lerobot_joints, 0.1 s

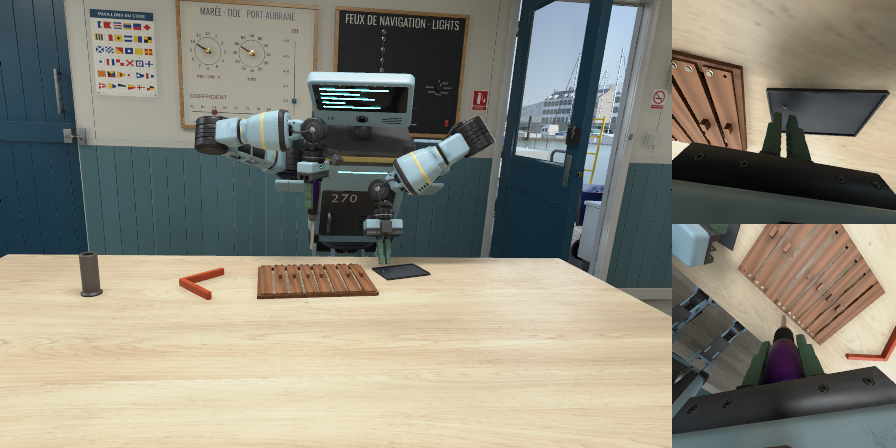R joints 146 47 -91 125 111 -94 19, 395 -179 961, 0 0 -100, 87 -50 0, 34. L joints 147 10 -122 125 74 -64 121, 425 37 798, 37 2 -93, -6 100 0, 8. Torso joints 312. Base. Camera 1620 -242 1194, -97 11 -23, 10 99 4
{"right_j1.pos": 145.5, "right_j2.pos": 46.8, "right_j3.pos": -91.0, "right_j4.pos": 125.5, "right_j5.pos": 111.4, "right_j6.pos": -93.7, "right_j7.pos": 19.2, "right_grip.pos": 31, "left_j1.pos": 147.2, "left_j2.pos": 9.8, "left_j3.pos": -121.9, "left_j4.pos": 124.6, "left_j5.pos": 73.6, "left_j6.pos": -64.4, "left_j7.pos": 121.2, "left_grip.pos": 8, "t1.pos": 311.5, "forward.pos": 0.0, "left.pos": 0.0, "turn_left.pos": 0.0}

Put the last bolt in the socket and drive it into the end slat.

{"right_j1.pos": 145.7, "right_j2.pos": 46.8, "right_j3.pos": -90.8, "right_j4.pos": 125.4, "right_j5.pos": 111.5, "right_j6.pos": -93.8, "right_j7.pos": 19.3, "right_grip.pos": 0, "left_j1.pos": 145.7, "left_j2.pos": 9.6, "left_j3.pos": -122.9, "left_j4.pos": 123.6, "left_j5.pos": 71.7, "left_j6.pos": -63.8, "left_j7.pos": 120.9, "left_grip.pos": 8, "t1.pos": 311.5, "forward.pos": 0.0, "left.pos": 0.0, "turn_left.pos": 0.0}
